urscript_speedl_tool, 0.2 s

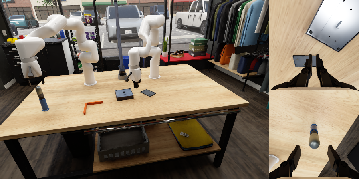R -681 407 955, -1 100 0, -90 -1 -44, 70. L -8 530 1129, 4 100 4, -69 0 73, 10. Camera 629, -2 45 89, 100 4 0

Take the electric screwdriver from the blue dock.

speedl(in_tool([0.000, 0.000, 0.000, 0.00, 0.00, 0.00]), a=5) # right
rq_move(54) # right
speedl(in_tool([-0.097, -0.086, 0.037, -0.04, -0.09, -0.72]), a=5) # left
rq_move(225) # left
